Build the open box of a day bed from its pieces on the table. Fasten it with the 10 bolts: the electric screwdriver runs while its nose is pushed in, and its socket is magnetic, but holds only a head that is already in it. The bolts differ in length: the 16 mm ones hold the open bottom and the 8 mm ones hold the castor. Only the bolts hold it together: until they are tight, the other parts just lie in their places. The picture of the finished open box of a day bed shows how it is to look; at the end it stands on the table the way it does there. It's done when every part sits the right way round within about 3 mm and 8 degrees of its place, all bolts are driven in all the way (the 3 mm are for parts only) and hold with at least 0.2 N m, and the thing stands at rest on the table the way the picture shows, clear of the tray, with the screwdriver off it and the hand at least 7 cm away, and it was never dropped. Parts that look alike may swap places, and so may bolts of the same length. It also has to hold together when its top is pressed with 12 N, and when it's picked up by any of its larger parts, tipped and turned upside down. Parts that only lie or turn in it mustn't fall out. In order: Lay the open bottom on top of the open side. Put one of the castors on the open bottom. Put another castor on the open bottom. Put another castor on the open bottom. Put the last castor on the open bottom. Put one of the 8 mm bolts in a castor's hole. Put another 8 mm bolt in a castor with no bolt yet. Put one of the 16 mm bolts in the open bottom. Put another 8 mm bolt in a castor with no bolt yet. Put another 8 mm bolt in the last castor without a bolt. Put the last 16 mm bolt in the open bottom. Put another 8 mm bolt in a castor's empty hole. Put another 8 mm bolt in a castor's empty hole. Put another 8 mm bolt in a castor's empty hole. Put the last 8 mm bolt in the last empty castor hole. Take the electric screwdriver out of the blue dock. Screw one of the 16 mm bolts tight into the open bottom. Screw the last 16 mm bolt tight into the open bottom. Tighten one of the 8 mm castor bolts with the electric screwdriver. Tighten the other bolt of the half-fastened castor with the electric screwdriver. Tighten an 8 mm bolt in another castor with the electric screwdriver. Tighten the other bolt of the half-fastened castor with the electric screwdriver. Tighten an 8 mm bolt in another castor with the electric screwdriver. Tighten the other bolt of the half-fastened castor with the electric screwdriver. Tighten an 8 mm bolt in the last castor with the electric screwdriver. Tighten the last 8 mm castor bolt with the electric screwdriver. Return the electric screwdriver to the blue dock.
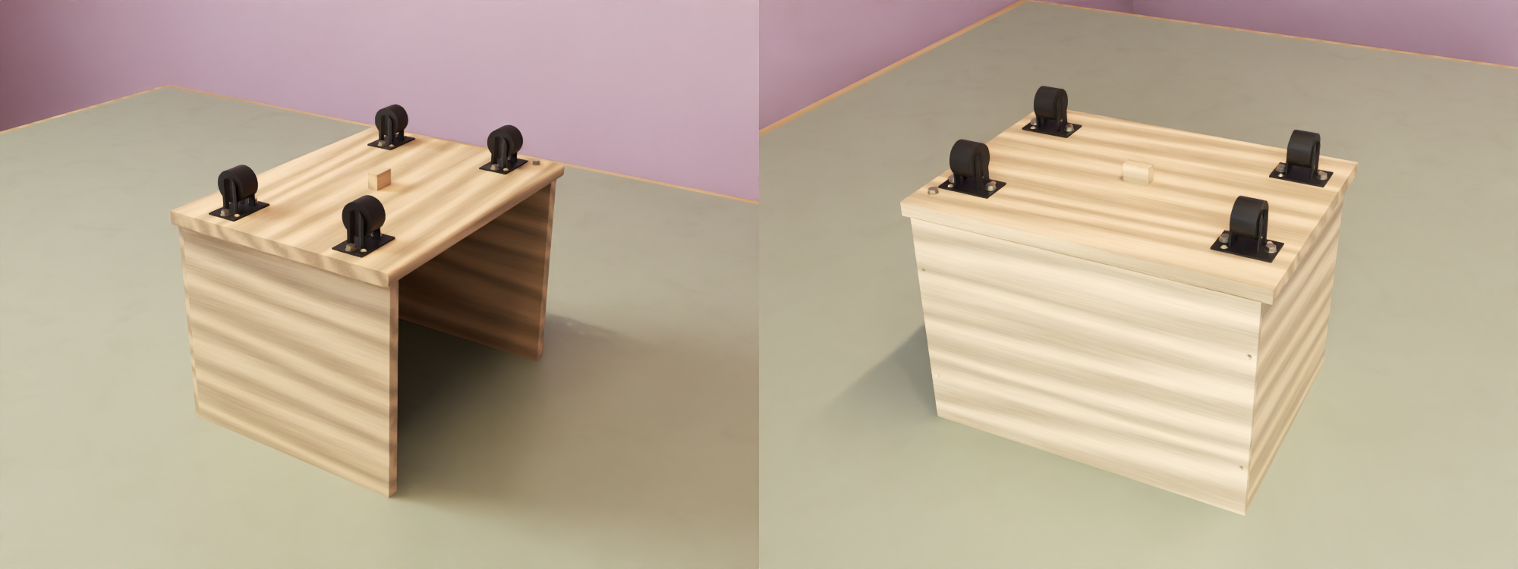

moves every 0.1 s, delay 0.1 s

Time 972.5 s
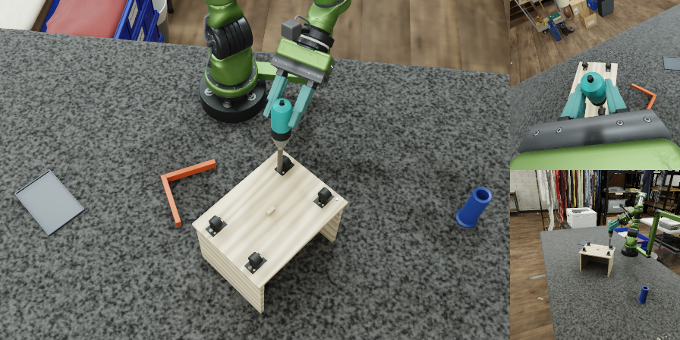C558 R508690395463559429412501547037e477646492

hold
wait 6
R500500501
R500501501
R500502500
R500504500
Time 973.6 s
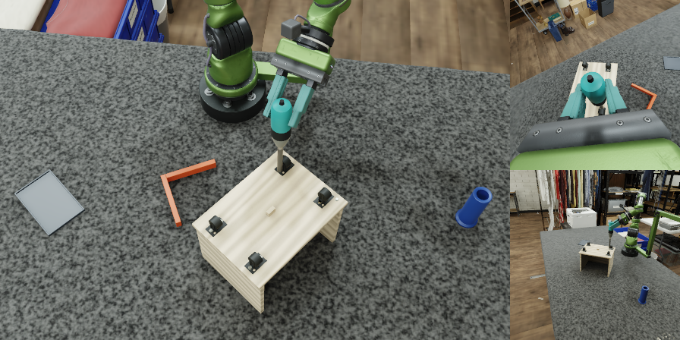C558 R508690395463559428412501547037e477646492

R500505500
R500505500
R500505500
hold
R500505499
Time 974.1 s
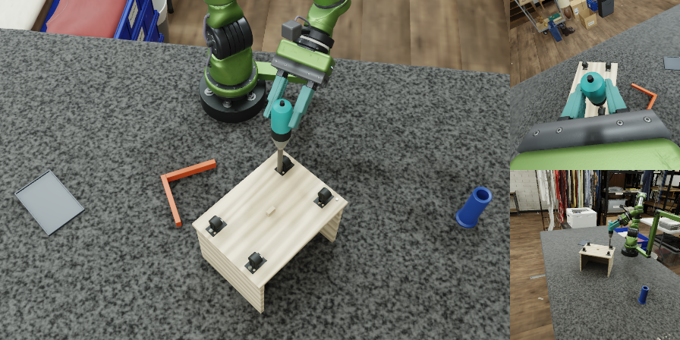C558 R509691395463559428412501547037e477646492

hold
R499504499
hold
hold
R500504500
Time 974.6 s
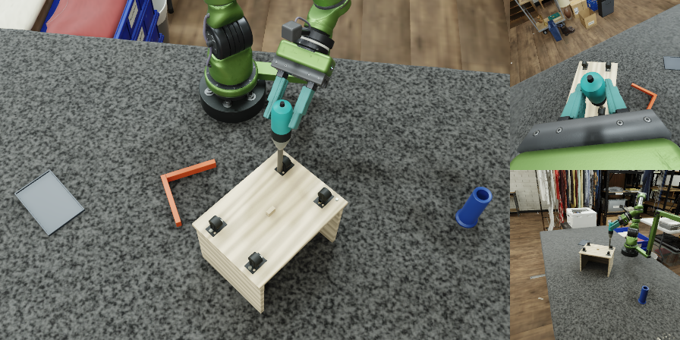C558 R509691395463559428412501547037e477646492

hold
hold
hold
R500505500
hold
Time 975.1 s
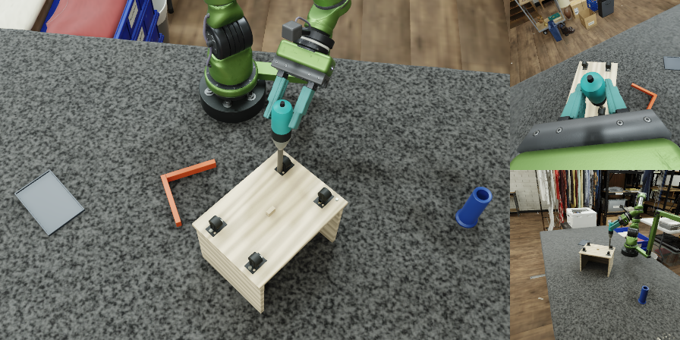C558 R509691395463559428412501547037e477646492

hold
hold
hold
hold
hold
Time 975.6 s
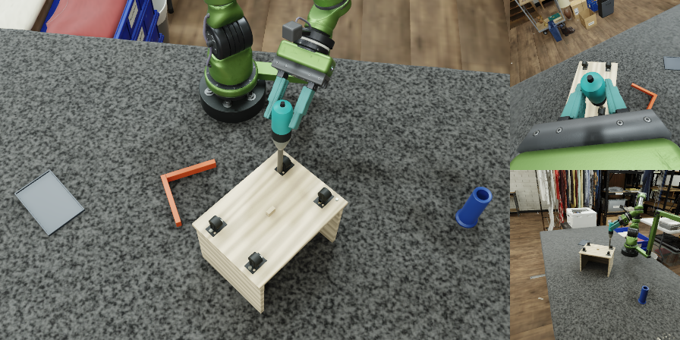C558 R509692395462559428412501547037e477646492

hold
R499505500
hold
hold
hold
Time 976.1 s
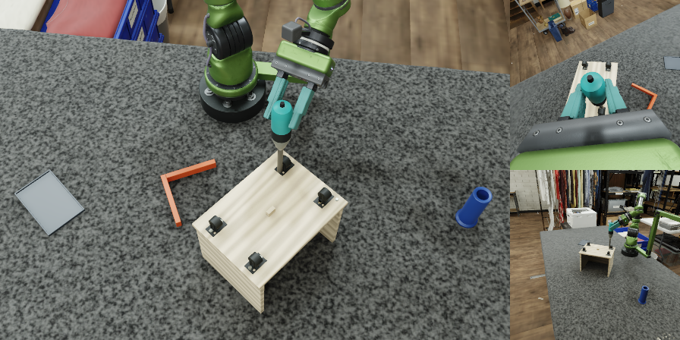C558 R509692395463559428412501547037e477646492

hold
R500505499
hold
hold
hold
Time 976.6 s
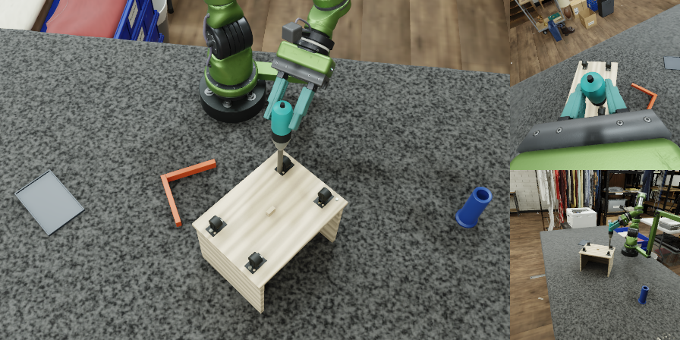C558 R509692395463559428412501547037e477646492

hold
hold
hold
hold
R500504500
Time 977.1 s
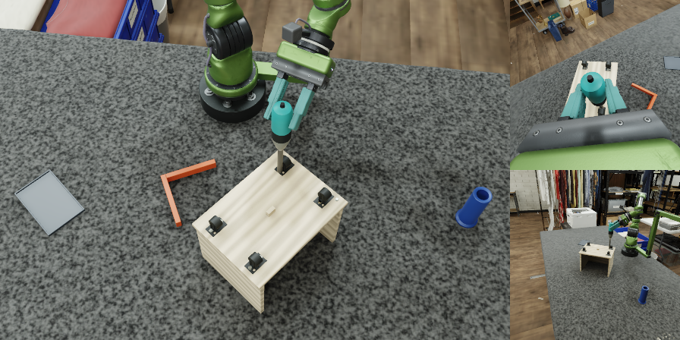C558 R509692395462559428412501547037e477646492

hold
hold
hold
hold
hold
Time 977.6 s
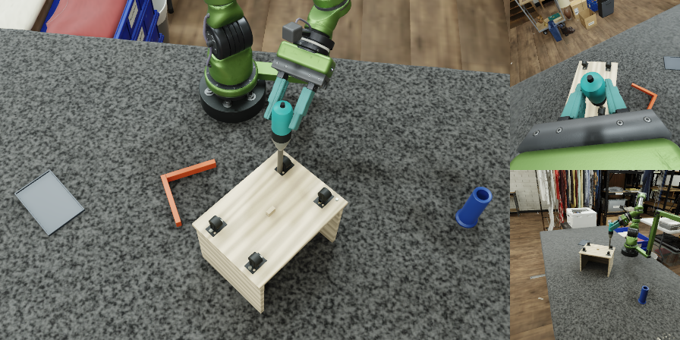C558 R509692395462559428412501547037e477646492

hold
hold
hold
hold
hold
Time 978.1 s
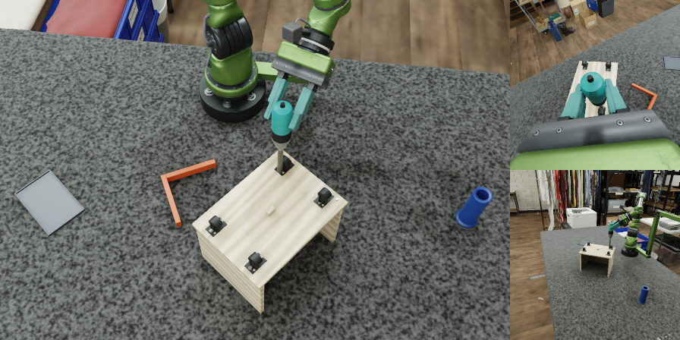C558 R509692395462559428412501547037e477646492

R499502500
R500500500
R500499500500499500500
R500500500500497500500
R500499500
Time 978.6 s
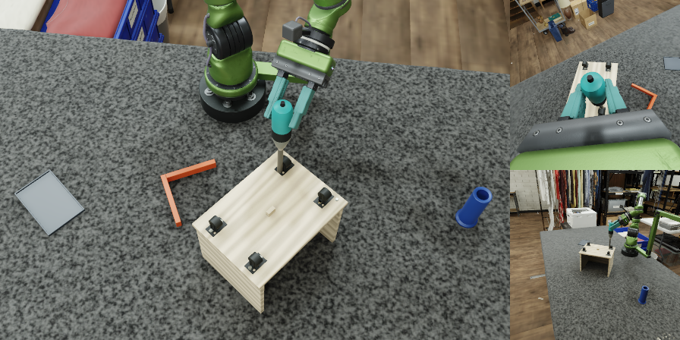C558 R509691395463558428411500546037e477646492

R500497499500498500500
R500495499
R500493500
R500494501
hold
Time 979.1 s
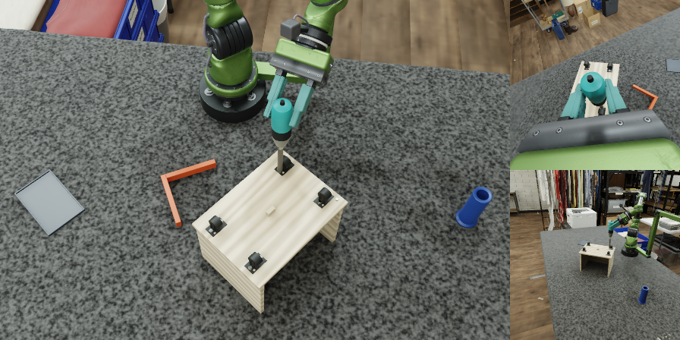C558 R509690395465559427410501543037e476646493

hold
hold
hold
hold
hold
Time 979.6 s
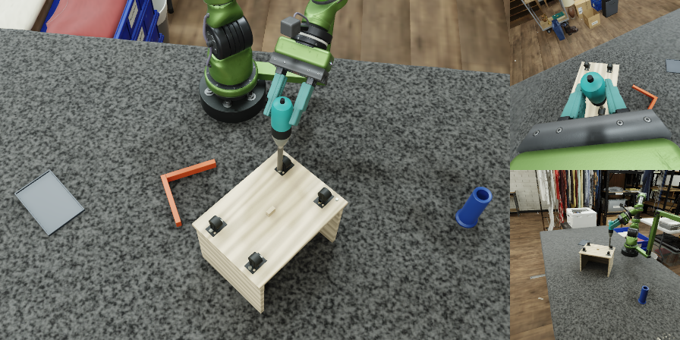C558 R509689395465559427410501543037e476646494

hold
hold
hold
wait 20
R500497499
R499493499
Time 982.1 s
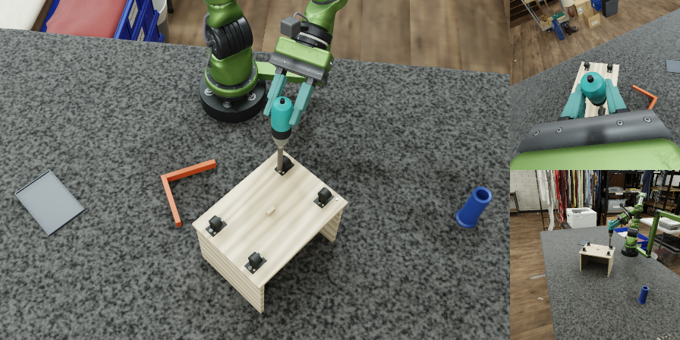C558 R509689395465559427410501543037e476646494

R498486499
R499479499
R503477502500501500500
R507481506500502500500
R511492510500502500500
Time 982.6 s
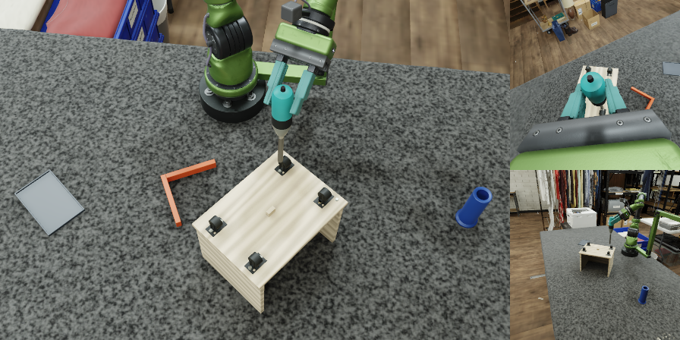C558 R509681395465559427410501544037e476646494

R513502512500502500500
R510506510
R506505507
R503503503
R502500501
